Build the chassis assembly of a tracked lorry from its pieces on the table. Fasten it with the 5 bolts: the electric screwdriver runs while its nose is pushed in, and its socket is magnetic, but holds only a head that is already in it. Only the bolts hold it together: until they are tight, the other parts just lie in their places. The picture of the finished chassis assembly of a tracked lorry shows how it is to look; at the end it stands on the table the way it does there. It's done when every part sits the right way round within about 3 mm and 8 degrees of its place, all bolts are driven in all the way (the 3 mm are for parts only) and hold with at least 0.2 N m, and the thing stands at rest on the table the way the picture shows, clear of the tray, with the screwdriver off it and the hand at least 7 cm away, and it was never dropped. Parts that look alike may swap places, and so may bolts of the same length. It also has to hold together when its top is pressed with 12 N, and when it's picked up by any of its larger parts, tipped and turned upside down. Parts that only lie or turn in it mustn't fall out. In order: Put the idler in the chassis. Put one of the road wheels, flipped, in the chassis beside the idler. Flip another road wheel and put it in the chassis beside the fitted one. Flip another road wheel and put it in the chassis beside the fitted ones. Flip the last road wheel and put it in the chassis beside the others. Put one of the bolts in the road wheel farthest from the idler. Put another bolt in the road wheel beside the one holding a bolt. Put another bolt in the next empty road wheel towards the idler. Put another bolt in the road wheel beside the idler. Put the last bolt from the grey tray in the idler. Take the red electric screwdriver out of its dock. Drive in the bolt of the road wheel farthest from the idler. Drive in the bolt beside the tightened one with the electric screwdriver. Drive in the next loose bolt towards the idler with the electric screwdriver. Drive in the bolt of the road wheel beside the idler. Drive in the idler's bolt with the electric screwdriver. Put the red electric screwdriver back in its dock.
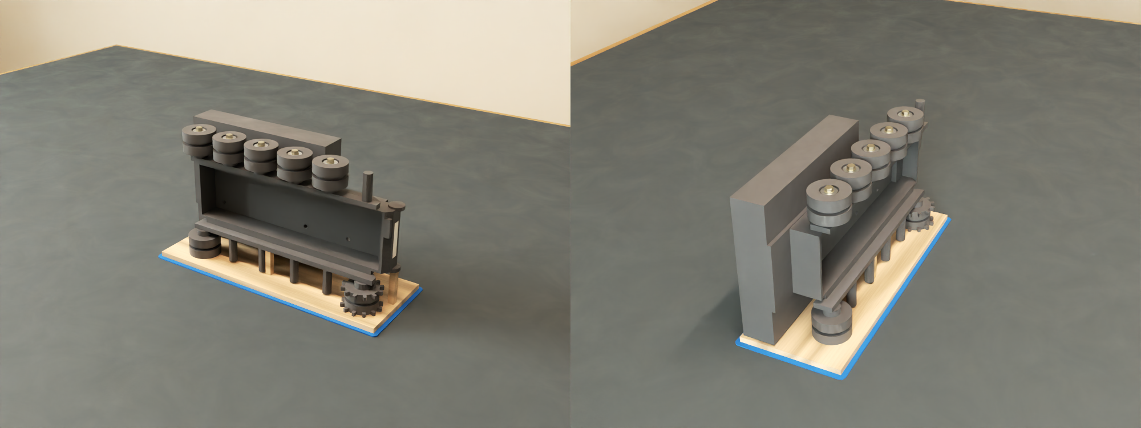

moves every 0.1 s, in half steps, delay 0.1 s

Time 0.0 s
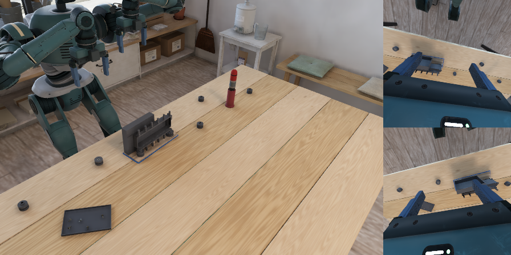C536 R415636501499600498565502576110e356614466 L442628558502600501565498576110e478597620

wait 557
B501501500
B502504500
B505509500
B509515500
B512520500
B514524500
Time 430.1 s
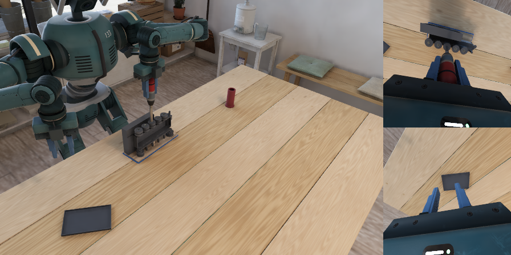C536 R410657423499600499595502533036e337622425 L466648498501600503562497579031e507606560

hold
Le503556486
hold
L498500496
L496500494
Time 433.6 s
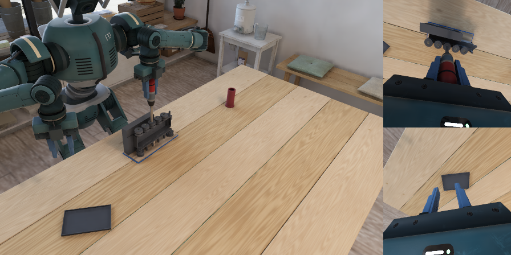C536 R410657423499600499595502533036e338623425 L466649499501600503562497579031e507616557

L500510500
hold
hold
hold
hold
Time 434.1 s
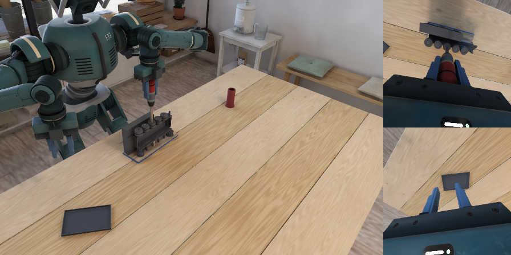C536 R410657423499600499595502533036e338623425 L466649499501600503562497579031e507616557

hold
L500510500
hold
hold
hold
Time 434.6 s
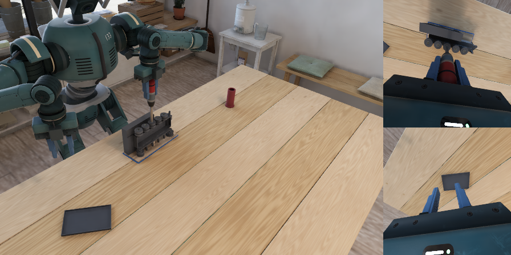C536 R410657423499600499595502533036e338623425 L466649499501600503562497579031e507616558

L500510498
hold
hold
hold
L500510500
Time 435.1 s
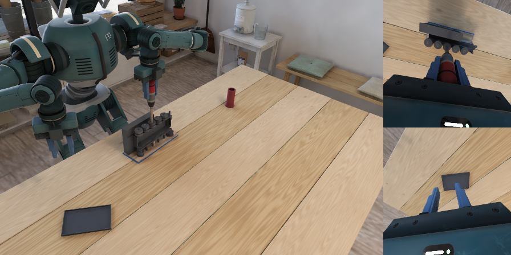C536 R410657423499600499595502533036e338623425 L466649498501600503562497579031e507616557

hold
hold
hold
hold
hold
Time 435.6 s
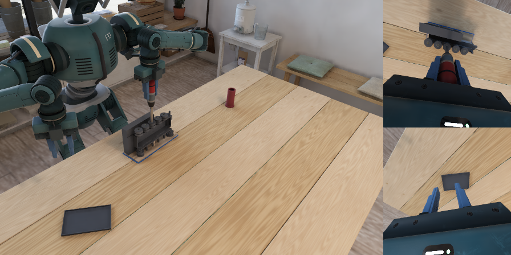C536 R410657423499600499595502533036e338623425 L466650499501600503562497579031e507616558

L500510500
hold
hold
hold
hold
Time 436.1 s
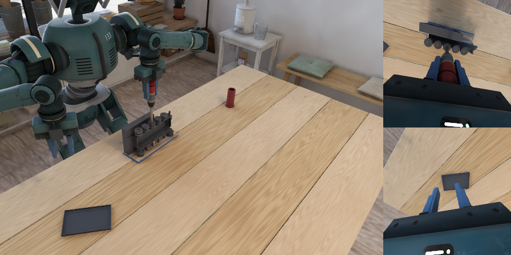C536 R410657423499600499595502533036e338623425 L466650499501600503561497579031e507617558

hold
hold
hold
Le497538490
hold
L500510498
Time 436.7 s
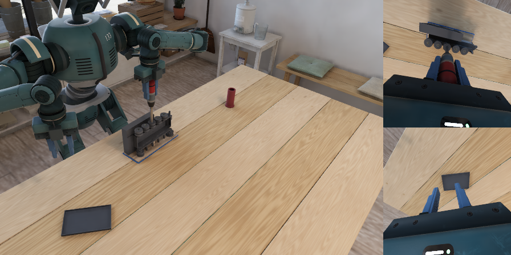C536 R410657423499600499595502532036e338625425 L466650499501600503562497579031e507621556

hold
hold
hold
hold
hold
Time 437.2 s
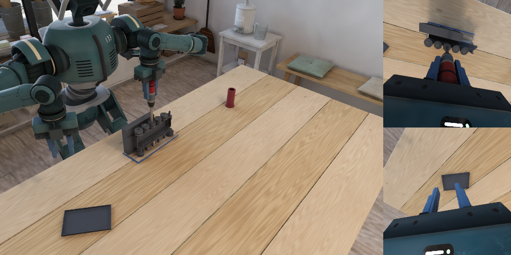C536 R410657423499600499595502533036e338625425 L466650499501600503561497579031e507621556

hold
hold
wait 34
L500508500
L498496500e500488504
L498482500e500466506
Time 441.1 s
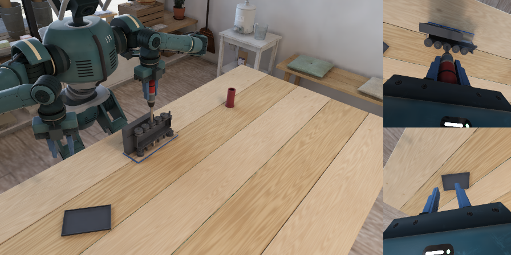C536 R410657423499600499595502533036e338625425 L466650499501600503562497579031e507619556

L496468494e496450502
L491458487e490442497
L485472479e485450489
L482488473e483458483
L482498473e483468481
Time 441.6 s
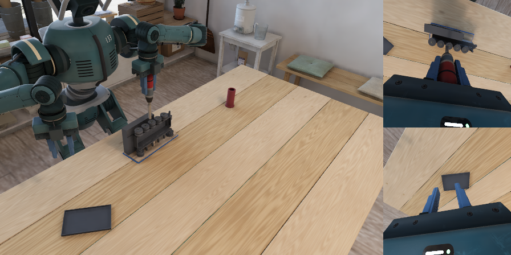C536 R410657423499600499595502533036e338625425 L463643495500600503562497579031e504607555

L485502477500500500500e485478483
L491502485
hold
hold
hold
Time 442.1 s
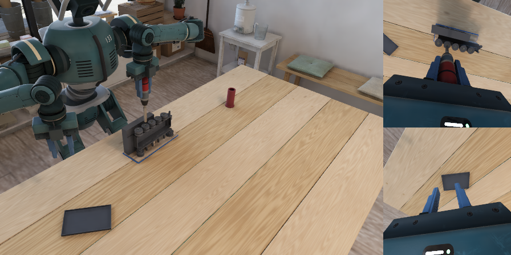C536 R410657423499600499595502533036e338625425 L461643491500600503562497579031e502605552

hold
hold
hold
hold
hold
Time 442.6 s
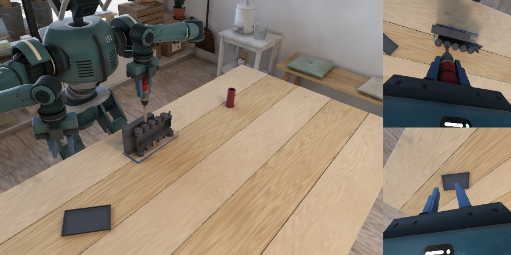C536 R410657423499600499595502533036e338625425 L461643491500600503562497579031e502605552

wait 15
L498500500
L496506502
L494512504
L496514504
L498512502
L500512500
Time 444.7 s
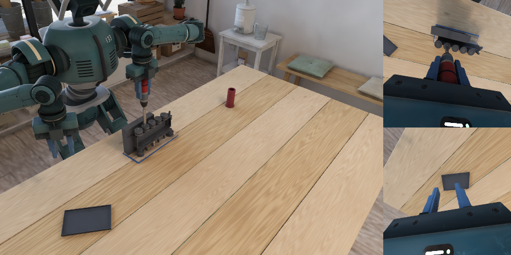C536 R410657423499600499595502533036e338625425 L460646492500600503562497579031e503606552

L500510500
L500506500
L500504502
L502504504
L502502504
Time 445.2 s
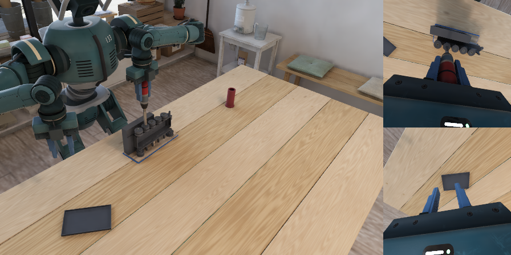C536 R410657423499600499595502533036e338625425 L460647492501600503561497579031e503607553

hold
L498502500
L498502498
L496502496
L496502494
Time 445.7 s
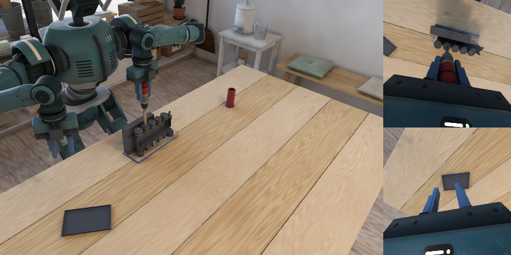C536 R410657423499600499595502533036e338625425 L460647492501600503562498579031e503607553

L496502494
hold
L498500498
hold
hold
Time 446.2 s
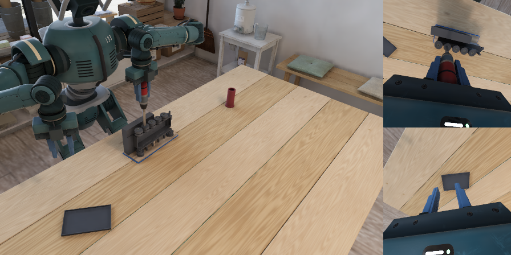C536 R410657423499600499595502533036e338625425 L460648491501600503562497579031e502607552

hold
Le503544486
hold
hold
hold
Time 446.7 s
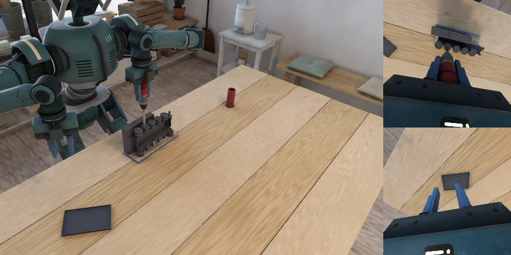C536 R411657423499600499595502533036e338625425 L460648491500600503562497579031e503612550

hold
L500500500
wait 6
L502500500
L504500502
L506502504
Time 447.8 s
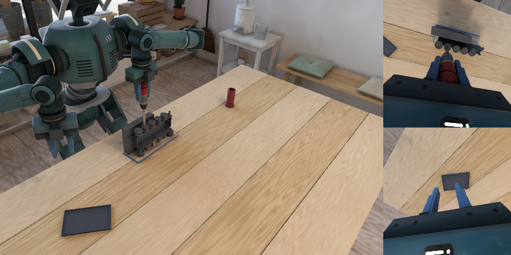C536 R410657423499600499595502533036e338625425 L460648491500600503562497579031e503612550

L506502506
L506502506
L504502504502500498500
hold
hold
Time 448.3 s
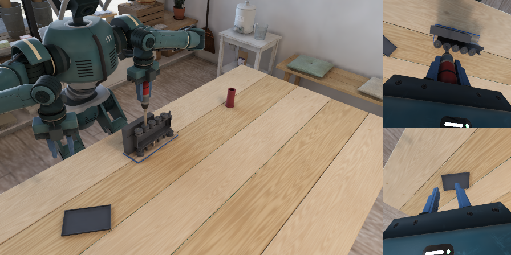C536 R410657423499600499595502533036e338625425 L461648492500600502562498579031e504613551

hold
hold
hold
Le498508494
hold
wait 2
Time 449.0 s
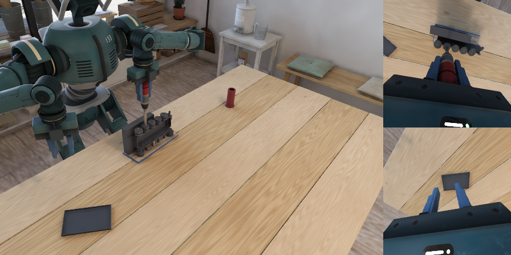C536 R410657423499600499595502533036e338625425 L461648492500600503562498579031e504614551

hold
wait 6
L500504502
L500508500
L498512498
hold
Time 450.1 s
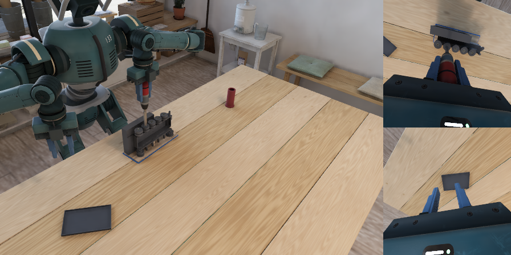C536 R410657423499600499595502533036e338625425 L461648492500600502562498579031e504614551

L498508500
L498508500
L500510500
hold
hold
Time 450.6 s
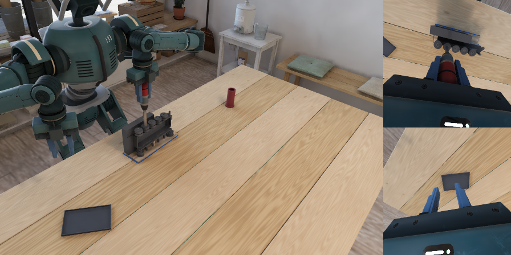C536 R410657423499600499595502533036e338625425 L461649492500600503562497579031e503614550

L500508500
L500510500
hold
hold
hold
